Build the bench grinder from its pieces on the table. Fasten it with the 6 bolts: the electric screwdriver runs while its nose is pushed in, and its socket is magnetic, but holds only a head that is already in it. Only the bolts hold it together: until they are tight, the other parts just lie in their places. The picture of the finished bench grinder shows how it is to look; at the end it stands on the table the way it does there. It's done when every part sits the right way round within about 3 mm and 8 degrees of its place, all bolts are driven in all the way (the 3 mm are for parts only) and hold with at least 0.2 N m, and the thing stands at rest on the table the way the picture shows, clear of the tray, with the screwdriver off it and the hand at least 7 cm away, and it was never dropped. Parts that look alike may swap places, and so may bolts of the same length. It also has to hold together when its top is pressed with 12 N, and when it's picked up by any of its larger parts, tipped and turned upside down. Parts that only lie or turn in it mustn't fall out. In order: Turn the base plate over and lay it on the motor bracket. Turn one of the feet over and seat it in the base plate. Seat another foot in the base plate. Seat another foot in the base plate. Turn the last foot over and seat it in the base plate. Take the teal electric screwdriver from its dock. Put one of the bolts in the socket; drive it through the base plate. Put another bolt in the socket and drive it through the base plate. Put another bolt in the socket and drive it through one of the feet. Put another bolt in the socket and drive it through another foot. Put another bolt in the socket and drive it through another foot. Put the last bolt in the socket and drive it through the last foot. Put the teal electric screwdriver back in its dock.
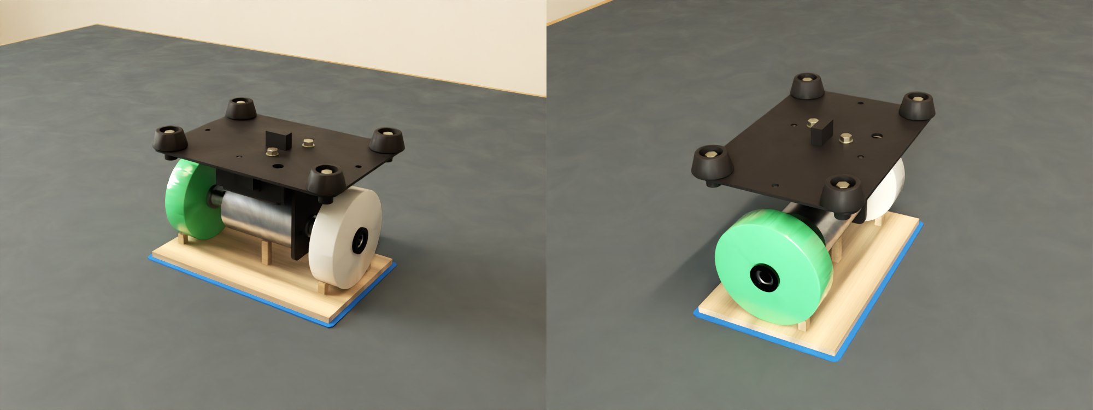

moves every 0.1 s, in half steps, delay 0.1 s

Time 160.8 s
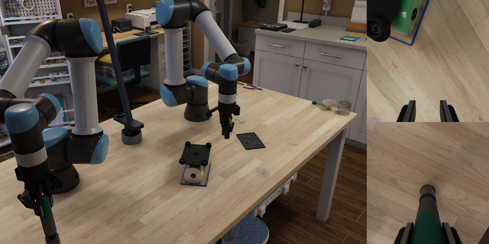C527 R400665445500600500469500405035 L545687590499600500475500597023

L570532565500466498500
L568532563500464498500
L564532562502464498500
L566534564502464498500
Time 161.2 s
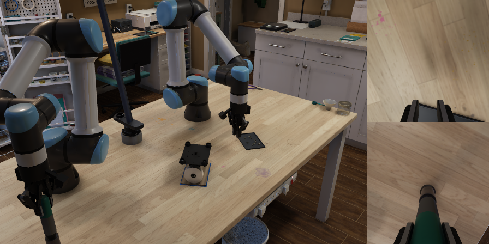C527 R400665445500600500469500405035 L560694604500600499451501587023

L566534561502466498500
L561538556502468498500
L550542548500474498490
L531540530500484498500
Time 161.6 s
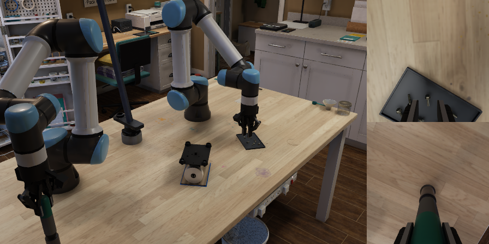C527 R400665445500600500469500405035 L573701616499600500431500572023

L512534512
L502522502502498498500
hold
hold
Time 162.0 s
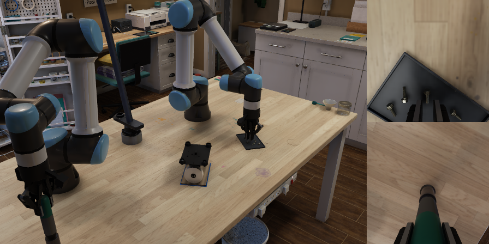C527 R400665445500600500469500405035 L575707619500600500427500569013

hold
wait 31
L502502500
L502508500
L500512500
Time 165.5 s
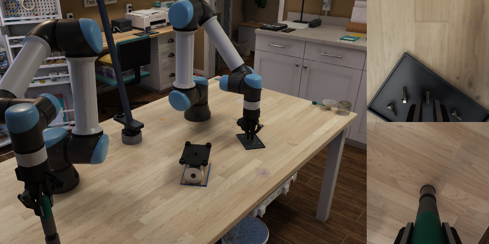C527 R400665445500600500469500405035 L576707619500600500427500569013

L500512500
L500510500
L500508502
hold
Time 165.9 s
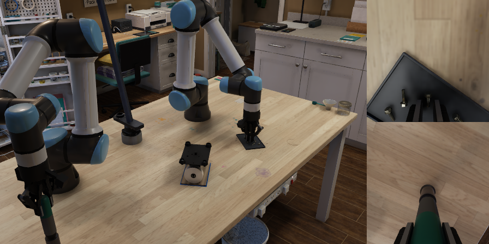C527 R400665445500600500469500405035 L576710619500600500427500569013

L500502500
hold
hold
hold
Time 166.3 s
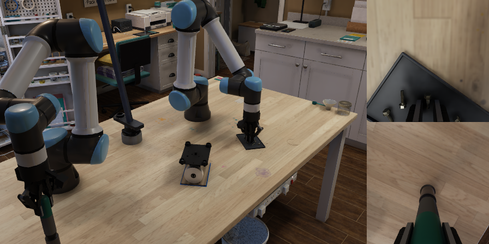C527 R400665445500600500469500405035 L576711619500600500427500569013

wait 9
L500500500500498500487
hold
hold
hold
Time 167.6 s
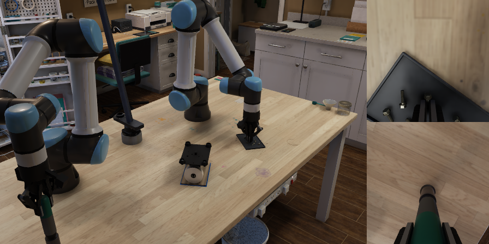C527 R400665445500600500469500405035 L576711619500600500427500568003

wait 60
R500500500
R500488500 L500488500
R500472500 L498472500
R500442500 L495454493497504506500
R498416500 L491440484494506513500
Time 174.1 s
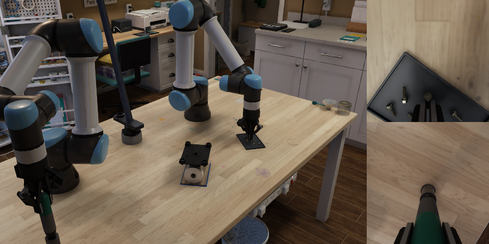C527 R400661445500600500469500405035 L575707619500600500427500568003

R500398500 L486448473490510521500
R506394503 L484468465489514527500
R529414521500504500500 L482482462489514530500
R557444545500506498500 L481482460486514532500
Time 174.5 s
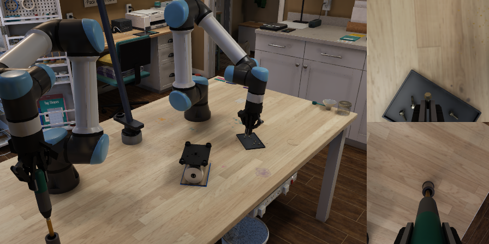C527 R401641446500600500468500405035 L572697613485599494433494574003

R575468560500506500500 L481482460484514532500
R582478565500508500500 L481484460486516532500
R582484565500508498500 L479484460486516532500
R583484568500508498500 L479482458486514532500
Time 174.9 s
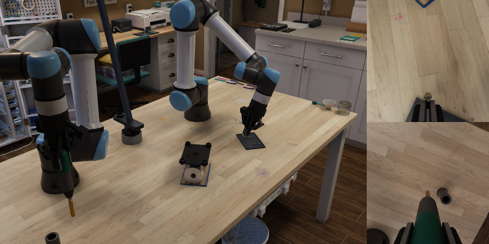C527 R416634459499600500463499407035 L568694604462592487444488582003

R582484567500508498500 L481482460486514532500
R582484567500508498500 L481482460486516532500
R582484567500508498500 L481482460484516532500
R583486568502508498500 L481482460486514532500
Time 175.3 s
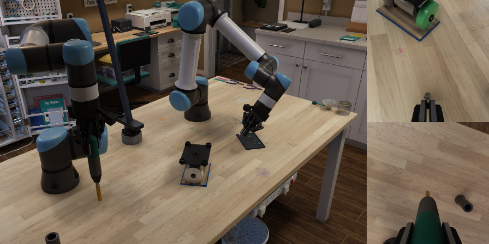C527 R434632474499600499457499410035 L564689595442580484457486589003

R585486568503508496500 L481482460486514534500
R583488568501506496500 L481482460486514534500
R582486567500506498500 L482482462486514532500
R582484567502508498500 L482482462486514532500
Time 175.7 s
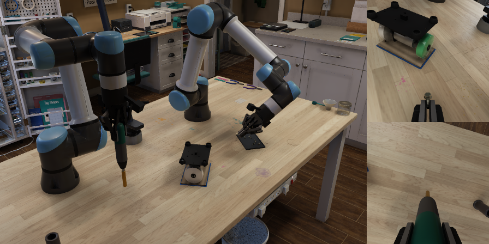C527 R451629489500600499453499412035 L559685587424562484470487594003

R582484565502508498500 L481482460486516532500
R584486566500508498500 L481482460486516532500
R583488568500508498500 L483482460486514534500
R583486570502508498500 L482482462486514534500
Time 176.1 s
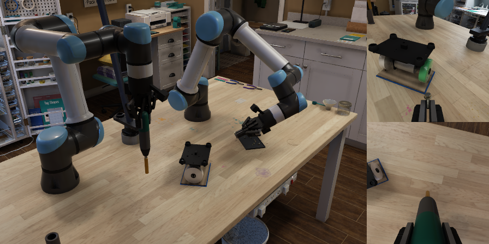C527 R469626503499600499447499415035 L555681579410543489483492598003

R583488568502508498500 L484484465487514530500
R583488568500508498500 L486486467489512528500
R585486570500508498500 L488490476492510523500
R583486568503508496500 L493494484493506515500
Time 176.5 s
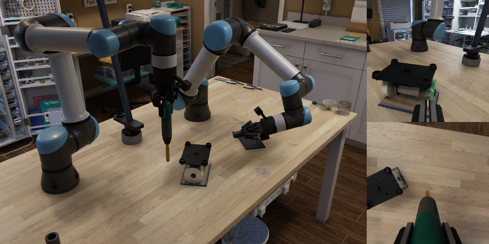C527 R486624518499600499442498418035 L552678572403523495494498600003

R583486568503508496500 L497498491496504509500
R582486565502508498500
R585486568500508500500
R584488566500508498500 L500500498
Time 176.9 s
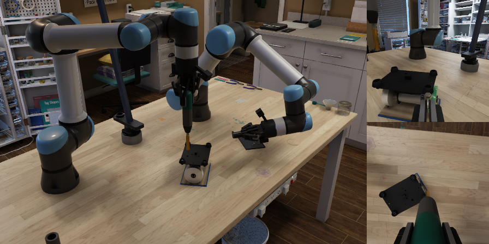C527 R504621533499600499437499422035 L551677570402518497497500600003

R582488565502506498500
R581486569502508498500 L500500500
R579486569500508498500
R582488567500508498500
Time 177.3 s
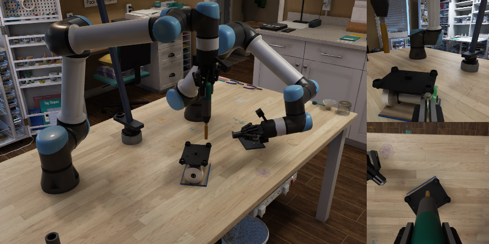C527 R522619548500600499433499426035 L551677570402518497497500600003

R584490566502508500500
R582490565502508500500
R576488562500506498500
R573490558500506498500
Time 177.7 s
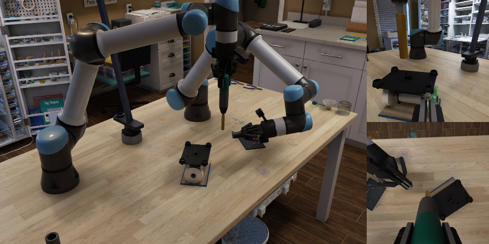C527 R539616562500600500428499430035 L551677570402518497497500600003

R550500537
R527512519502502500500
R511510508
hold
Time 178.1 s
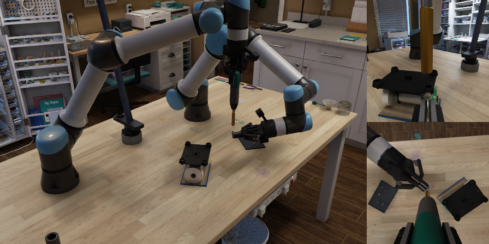C527 R548617570500600500427500432035 L551677570402518497497500600003

hold
hold
R500498498
hold
R500498500
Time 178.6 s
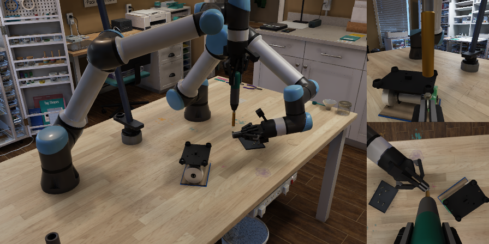C527 R549618570500600500427500432035 L551677570402518497497500600003

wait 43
R500500500
R500508500
R498514500
R498516500
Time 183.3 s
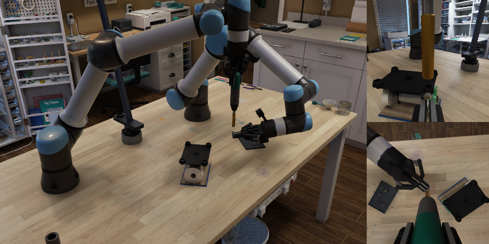C527 R549619570500600500427500432035 L551677570402518497497500600003

R498516500
R500514500
R500510500 L500498500
R500506500
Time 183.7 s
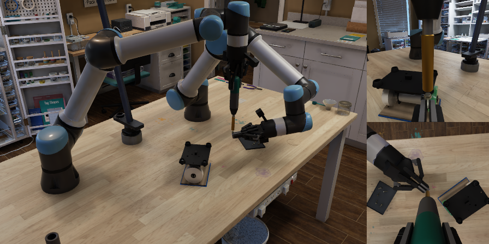C527 R548623570500600500427500432035 L551677570402518497497500600003

R500504500
R500502500
hold
R500500500500492500500
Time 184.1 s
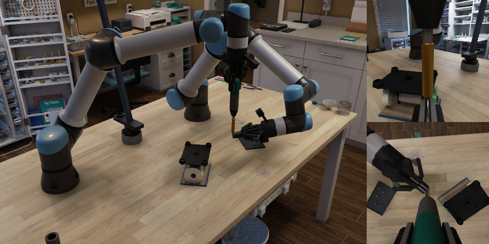C527 R548624570500600500427500432035 L551677570402518497497500600003

R500500500500484500500
R500500500500480500500
R500500500500480500500
R500500500500480500500
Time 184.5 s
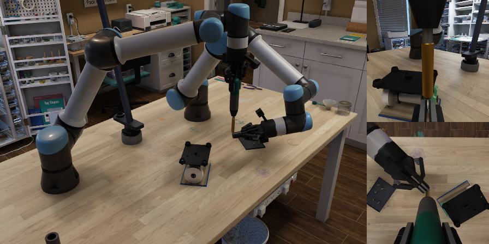C527 R548624570500600500434500425035 L551677570402518497497500600003

R500500500500480500500
R500500500500482500500
R500500500500482500500
R500500500500480500500
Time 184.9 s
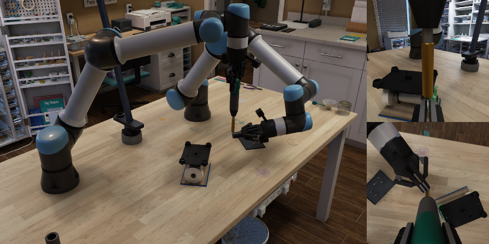C527 R548624570500600500445500416035 L551677570402518497497500600003

R500500500500480500500
R500500500500482500500
R500500500500482500500
R500500500500480500500
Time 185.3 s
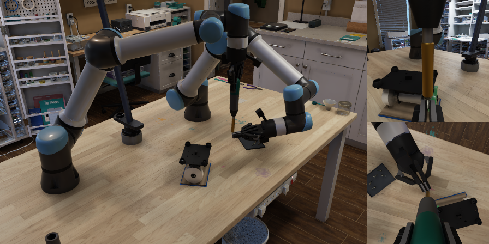C527 R548624570500600500458500409035 L551677570402518497497500600003

R500500500500480500500
R500500500500482500500
R500500500500480500500
R500500500500480500500
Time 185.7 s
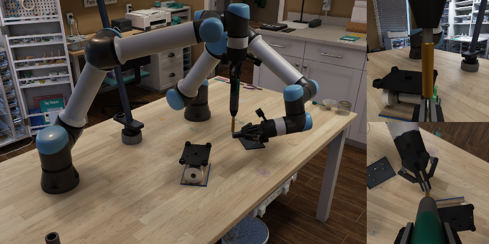C527 R548624570500600500471500404035 L551677570402518497497500600003

R500500500500480500500
R500500500500482500500
R500500500500482500500
R500500500500480500500
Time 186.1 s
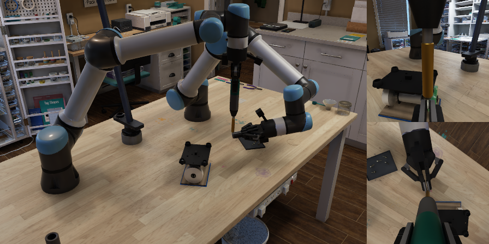C527 R548624570500600500486500401035 L551677570402518497497500600003

R500500500500480500500
R500500500500480500500
R500500500500482500500
R500500500500482500500
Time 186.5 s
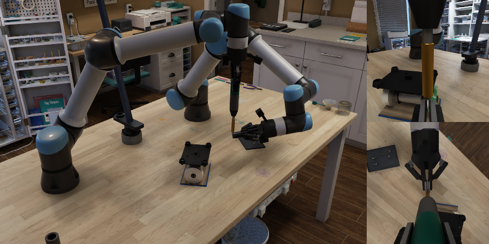C527 R548624570500600500501500400035 L551677570402518497497500600003

R500498500500480500500
R500498500500480500500
R500496500500482500500
R500496500500482500500
